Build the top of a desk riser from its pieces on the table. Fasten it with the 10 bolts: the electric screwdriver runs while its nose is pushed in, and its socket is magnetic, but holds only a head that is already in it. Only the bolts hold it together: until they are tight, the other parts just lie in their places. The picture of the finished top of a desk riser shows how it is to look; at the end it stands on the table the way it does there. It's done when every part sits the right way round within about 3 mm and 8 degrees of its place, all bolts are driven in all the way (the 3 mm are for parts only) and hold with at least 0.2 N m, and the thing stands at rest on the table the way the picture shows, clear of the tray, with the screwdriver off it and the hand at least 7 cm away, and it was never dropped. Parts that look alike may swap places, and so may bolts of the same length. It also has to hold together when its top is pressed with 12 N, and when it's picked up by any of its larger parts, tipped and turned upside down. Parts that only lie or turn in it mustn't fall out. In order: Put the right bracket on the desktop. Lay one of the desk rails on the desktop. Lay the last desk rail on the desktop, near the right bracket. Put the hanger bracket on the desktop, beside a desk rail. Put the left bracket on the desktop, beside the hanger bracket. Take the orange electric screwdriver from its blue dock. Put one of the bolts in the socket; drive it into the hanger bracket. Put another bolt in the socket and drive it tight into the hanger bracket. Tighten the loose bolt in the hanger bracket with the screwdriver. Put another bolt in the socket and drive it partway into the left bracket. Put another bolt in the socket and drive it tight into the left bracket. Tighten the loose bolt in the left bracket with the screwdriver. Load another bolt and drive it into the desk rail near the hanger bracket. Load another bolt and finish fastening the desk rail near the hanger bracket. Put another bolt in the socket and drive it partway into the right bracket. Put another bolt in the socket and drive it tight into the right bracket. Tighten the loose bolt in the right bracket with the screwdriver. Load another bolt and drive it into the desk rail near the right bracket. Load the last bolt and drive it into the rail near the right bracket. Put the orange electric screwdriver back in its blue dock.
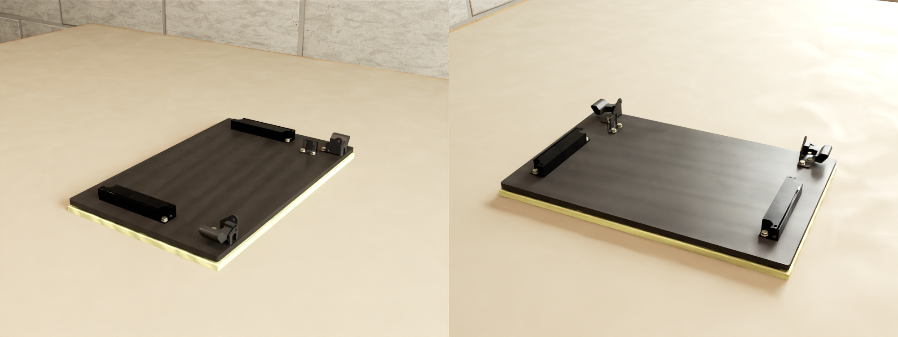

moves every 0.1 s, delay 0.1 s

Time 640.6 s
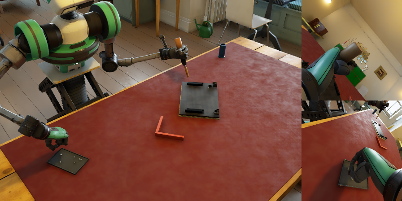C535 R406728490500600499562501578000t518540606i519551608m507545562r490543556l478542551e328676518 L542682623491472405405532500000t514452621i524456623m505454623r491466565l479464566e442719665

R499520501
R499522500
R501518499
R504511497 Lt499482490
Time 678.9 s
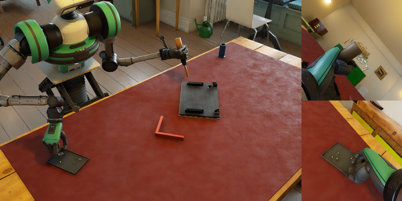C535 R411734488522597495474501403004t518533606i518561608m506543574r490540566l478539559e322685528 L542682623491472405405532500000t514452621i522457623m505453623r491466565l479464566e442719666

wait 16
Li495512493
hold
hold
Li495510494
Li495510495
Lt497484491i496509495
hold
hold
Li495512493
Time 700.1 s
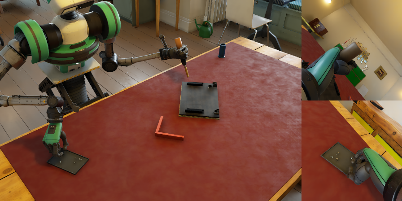C535 R411734488522597495474501403004t518533606i518561608m506543574r490540566l478539559e322685528 L542682623491472405405532500000t514451621i523458623m505453623r491466565l479464565e442719666

hold
Lt495486492i495511494
Li495516491
hold
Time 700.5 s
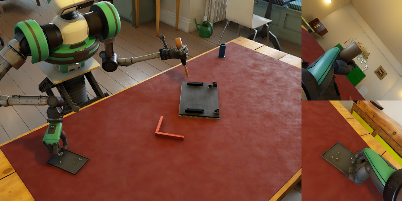C535 R411734488522597495474501403004t518533606i518561608m506543574r490540566l478539559e322685528 L542682623491472405405532500000t514451621i522457623m505453623r491466565l479464565e442719666

Li496511494
Lt495485492i496509495
Li496510495
Li496511494
Li495511494
hold
hold
Li496509495
hold
hold
Li496511494
hold
hold
Li496512494
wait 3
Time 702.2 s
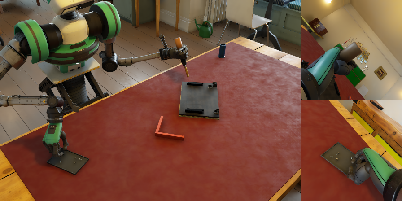C535 R411734488522597495474501403004t518533606i518561608m506543574r490540566l478539559e322685528 L542682623491472405405532500000t514452621i522457623m505454623r491466565l479464565e442719666

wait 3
Li495512493
hold
Li496511494
Li496508496
hold
Li496510495
Li495509495
Li495510495
hold
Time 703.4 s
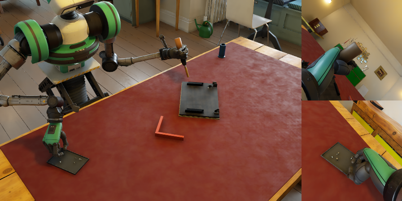C535 R411734488522597495474501403004t518533606i518561608m506543574r490540566l478539559e322685528 L542682623491472405405532500000t514452621i524457623m505454623r491466565l479464565e442719666

Li495508496
hold
hold
hold
hold
hold
hold
hold
hold
hold
hold
hold
hold
hold
hold
hold
hold
Lt495486493
hold
hold
hold
hold
hold
hold
hold
Li495509496
hold
Li495510495
Li495513493
hold
Li495513493
Li495513493
hold
hold
Li495512494
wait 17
R500498500
R500492500
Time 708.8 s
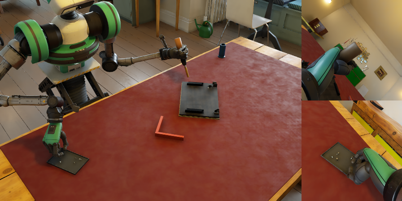C535 R411734488522597495474501403004t518533606i518561608m506543574r490540566l478539559e322685528 L542682623491472405405532500000t514452621i523457623m505454623r491466565l479464565e442719666

R501484500500499500500t500503500i500497500e500493494
R504478499500498501500t500505500i501495500
R507476497501496504500i501495500
R516482495501491507500i501495500
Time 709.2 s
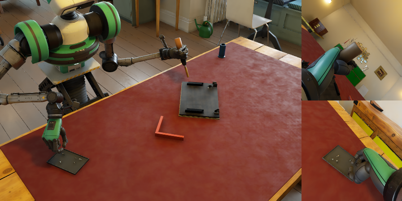C535 R412727488521598495476500403000t518536606i519558608m506543574r490540566l478539559e322683527 L542682623491472405405532500000t514452621i523457623m505454623r491466565l479464565e442719666

R523491492501487509500i500495500
R528502491501486511500t500501500i500495499
R528508491501486511500t500502500
R523510493501488509500t500504500
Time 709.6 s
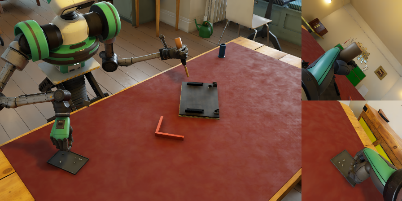C535 R421725485507600499493500400000t518538606i519552608m506543574r490540566l478539559e333688522 L542682623491472405405532500000t514452621i523457623m505454623r491466565l479464565e442719666

R515509495500492506500t500504500i500499500
R507505498500496503500t500500499
Rt501505497i501494497m500500499r500500499l501500499
R500500500t502511493i503488492m500500497r500500497l501501498
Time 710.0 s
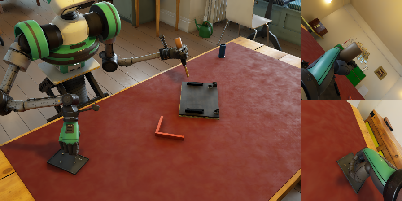C535 R427728483499600501503501400000t517540607i519552608m506543574r490540566l478539559e342691521 L542682623491472405405532500000t514452621i523457623m505454623r491466565l479464565e442719666

Rt503518488i504483487m500500497l501500497
Rt503518487m500500497r500500497l501500497
Rt503519487m500500497r500500497l500500498
Rm500500497r500500497l500500498
Rm500500497r500500497l500500498
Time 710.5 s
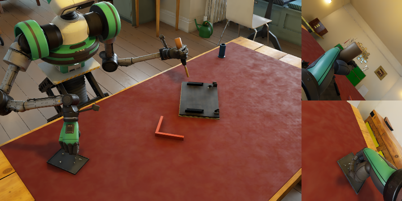C535 R427728483499600501503501400000t518541606i519550607m507543570r490540562l479539556e342691521 L542682623491472405405532500000t514452621i523457623m505454623r491466565l479464565e442719666

Rm500500497r500500497l500501498
Rm500500497l500501498
Rm500500497r500501498l500501498
Rr500501498l500501498
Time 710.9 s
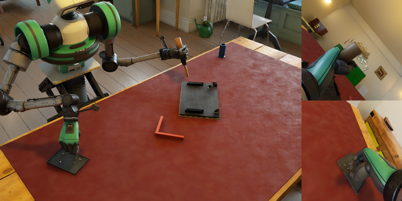C535 R427728483500600501503501400000t518541606i519550607m507543566r490540559l479540553e342691521 L542682623491472405405532500000t514452621i523457623m505454623r491466565l479464565e442719666

Rm500501498
Rr499501499l500501499
Rm500501499
Rr499501499
Rr500502499
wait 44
R499499500500499499500t503518488
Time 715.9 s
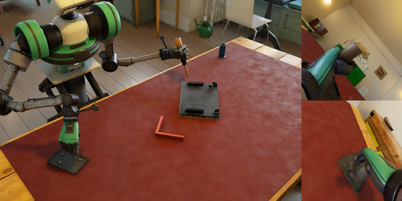C535 R427728483500600501503501400000t518541606i519550607m507545563r490543556l478542551e342691521 L542682623491472405405532500000t514452621i523457623m505454623r491466565l479464565e442719666

R498499500501494499500t502511492i502491492m500500502r500499502l500499501
R496498500501489499500t501500498i500503498m500499507r500498506l501498505
R494497501502485499500t500492502i498511501m500497509r500499506l501497506
R493497502502482498500t500490503i498511502m500499508r500499504l501499507
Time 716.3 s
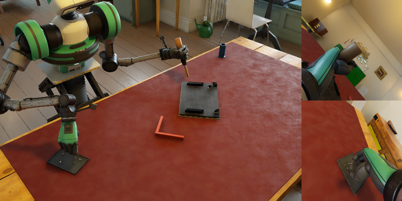C535 R426727483501600502514501401000t518541605i520552606m507544567r490542560l479540554e338689521 L542682623491472405405532500000t514452621i523457623m505454623r491466565l479464565e442719666

R493497502502481498500t500492501m500500502r500500502e475478500
R494497502502481498500t500497499i500503500m499501502r500500502l500500502
R494496501503482498500r500500502l500500501
R494498501503482498500r500500502
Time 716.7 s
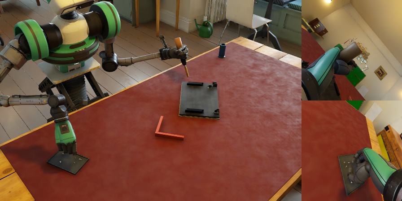C535 R423726484502600505540504408005t518532606i518562608m506543573r490541563l479539559e329681521 L542682623491472405405532500000t514452621i523457623m505454623r491466565l479464565e442719666

R494497501502482498500
R494498502502481498500r500499501
R494498502503481498500r500499501
R494499501503482498500
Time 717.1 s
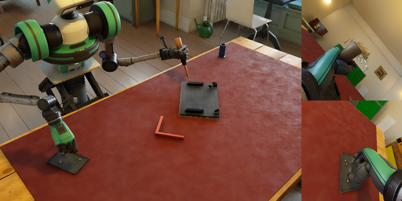C535 R421725485502600509563505423005t518532606i518562608m506543574r490541565l479539560e322673521 L542682623491472405405532500000t514452621i523457623m505454623r491466565l479464565e442719666

R494499501502482498500
R494499502502482498500
R493500502503482499500
R493500502503481498500
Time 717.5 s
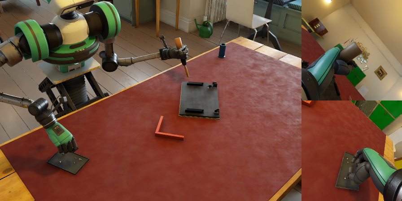C535 R419725486502599512581506442005t518532606i518562608m506543574r490540566l479539560e318666521 L542682623491472405405532500000t514452621i523457623m505454623r491466565l479464565e442719666

R494500501502481498500
R494501501502482498500
R495501502502482498500
R494502502503481499500
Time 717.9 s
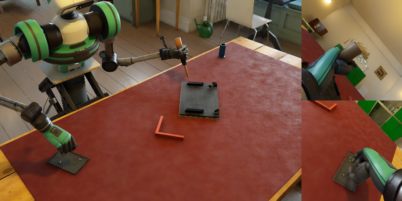C535 R416726487500599516594505465005t518532606i518562608m506543574r490540566l479539560e317664521 L542682623491472405405532500000t514452621i523457623m505454623r491466565l479464565e442719666

R494502502503481499500
R494502502502481498500
R495503502502481498500
R495503502502482498500
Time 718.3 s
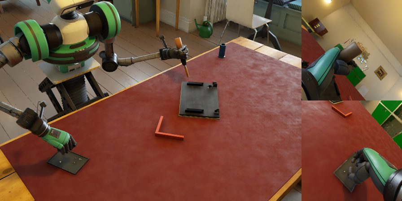C535 R414726488498598519600504492005t518532606i518562608m506543574r490540566l479539560e319668521 L542682623491472405405532500000t514452621i523457623m505454623r491466565l479464565e442719666

R495502502502482498500
R494502502502482499500
R495502501502484499500
R496502501502488499500
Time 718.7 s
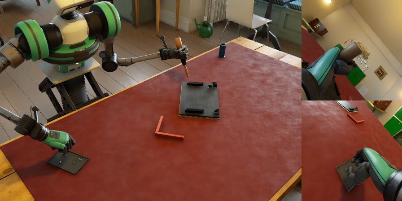C535 R411727489495598521598501518005t518532606i518562608m506543574r490540566l479539560e323673520 L542682623491472405405532500000t514452621i523457623m505454623r491466565l479464565e442719666

R498501500501494500500
Li495511494
hold
hold
Li495510495
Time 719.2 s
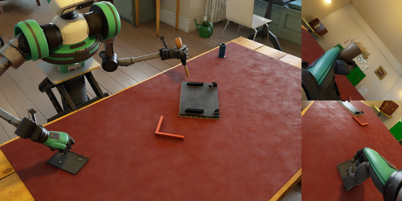C535 R411728489494598521597501526005t518532606i518562608m506543574r490540566l479539560e326675519 L542682623491472405405532500000t514451621i523457623m505454623r491466565l479464565e442719666

hold
hold
Li495510495
hold
hold
Li495511494
Li495512494
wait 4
R500501501
R499507500500499500500
R499514500
R499520500500499500500
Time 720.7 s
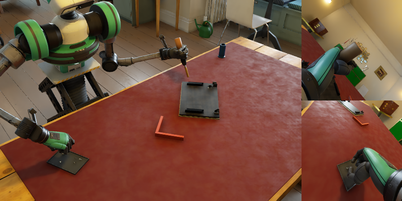C535 R411729489494598521596501526005t518532606i518562608m506543574r490540566l479539560e326676519 L542682623491472405405532500000t514452621i523456623m505454623r491466565l479464565e442719666

R500522500500499500500
R500517500
R499510500
R499504500
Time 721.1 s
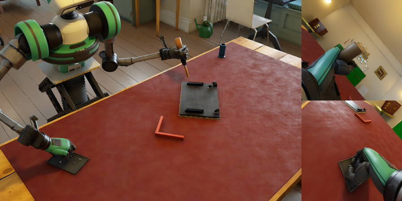C535 R411737489493597522596501528005t518532606i518562608m506543574r490540566l479539560e328679520 L542682623491472405405532500000t514452621i523456623m505454623r491466565l479464565e442719666

hold
R500500500
hold
Ri499500500
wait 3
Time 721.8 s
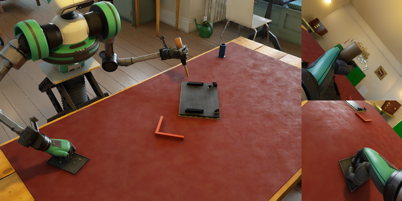C535 R411738489493597521596501528005t518532606i518562608m506543574r490540566l479539560e328680520 L542682623491472405405532500000t514452621i523456623m505454623r491466565l479464565e442719666

hold
Rt499499501
Rt500501501i500499501
Rt500505500i501495500
R500501500
Ri501495500
Ri500495500
Ri500495500
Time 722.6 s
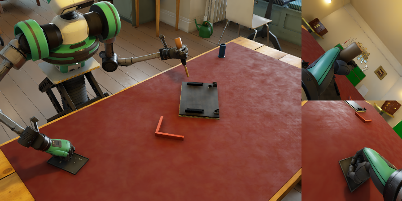C535 R411738489493597521596501528000t518537606i519557608m506543574r490540566l479539560e328680520 L542682623491472405405532500000t514452621i523456623m505454623r491466565l479464565e442719666

Rt499501500i500495500
Rt500502500
Rt500503500
Rt500504500
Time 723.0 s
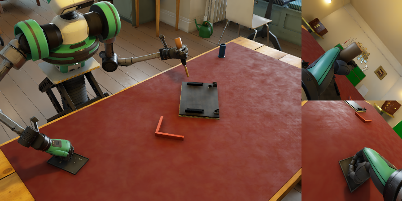C535 R411738489493597521596501528000t518538606i519552608m506543573r490540566l479539560e328680520 L542682623491472405405532500000t514452621i523456623m505454623r491466565l479464565e442719666

Rt500499500
Rt500500499i500498499m500501500r500500499l500500499
Rm500501498r500500498l500500498
hold
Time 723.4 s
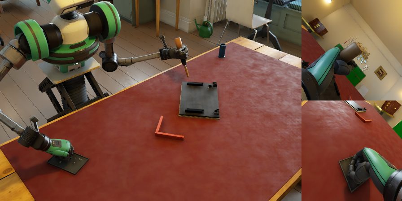C535 R411738489493597521596501528000t518539606i519552608m506543573r490540565l479539559e328680520 L542682623491472405405532500000t514452621i523456623m505454623r491466565l479464565e442719666

Rt500501500m500500498r500500498l500500498
R499497500
R500492500m500500499
R500489500
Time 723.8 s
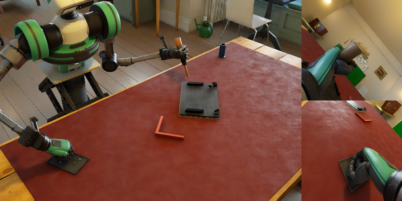C535 R410738489493597521596501528000t518538606i519551608m506544571r490540563l479539557e328680520 L542682623491472405405532500000t514452621i523456623m505454623r491466565l479464565e442719666

R500489500t500502499m500500499r500501499
R499492500
hold
hold
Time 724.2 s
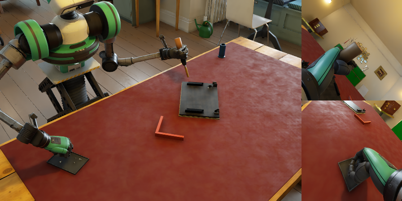C535 R411734489493597521596501527000t518538606i519552608m506544570r490541562l478539557e327678520 L542682623491472405405532500000t514452621i523456623m505454623r491466565l479464565e442719666

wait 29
R501499501
R505498502502501500500
R510495504504502500500 L499498499
R517493507507503500500e510504496 L496495493502503500500
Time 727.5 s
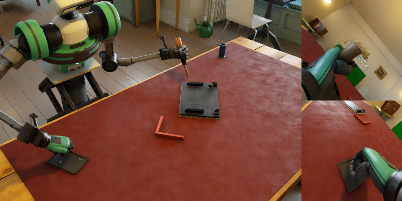C535 R411734489493597522596500527000t518538606i519552608m506544570r490541562l478539557e328678520 L542682623491472405405532500000t514452621i523456623m505454623r491466565l479464565e442719666

R523490510509504499500 L492490486503506501500
R529487513512506499500 L487484476504510501500e506493526
R534484516514507500500 L483479467505513500500e513486541
R537483517515507500500 L480476462506515500500
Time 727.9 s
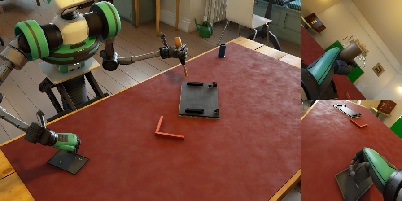C535 R421730493496594535598497521000t518539606i519552608m506544570r490541562l478539557e333681518 L539678618483474405405531508000t514452621i523456623m505454623r491466565l479464565e443718670

R539484517516507499500 L479476460507516501500
R539485517516508499500 L479475459507516501500
R539484517516508499500 L479475458507516501500
R539484518516508500500 L479475458507516501500
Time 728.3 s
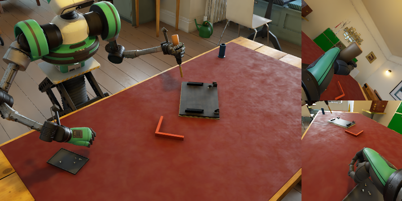C535 R437723501501583556599493510000t518539606i519552608m506544570r490541562l478539557e344686517 L530669601462481409410528532000t514452621i523456623m505454623r491466565l479464565e452713682

R539486519516508500500 L480475458507516501500
R539487519516508499500 L480474459507516501500
R539488519517508499500 L479474459507516500500
R539489519517508499500 L479474458506516500500
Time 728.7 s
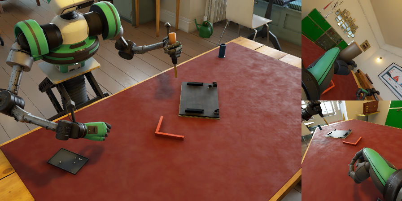C535 R454716510508568573600492497000t518539606i519552608m506544570r490541562l478539557e355691517 L520659584442488420420523555000t514452621i523457623m505454623r491466565l479464565e470708684

R539490519516508499500e522508505 L480475458506515500500
R539491519516508500500 L480475458507515501500
R539492520516509500500 L479474458507516501500
R539494521517509499500i500499500 L479474458507516500500
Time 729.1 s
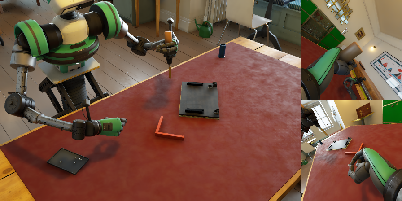C535 R471711518517548586599494484000t518539606i519552608m506544570r490541562l478539557e365694520 L511650566424493435435516574000t514452621i523457623m505454623r491466565l479464565e490699678

R539495520517509499500 L479474458506515500500
R539496520516508499500 L479474457506515500500
R539496521516508500500 L478474457507515500500
R538496521516508500500 L479475459507514500500
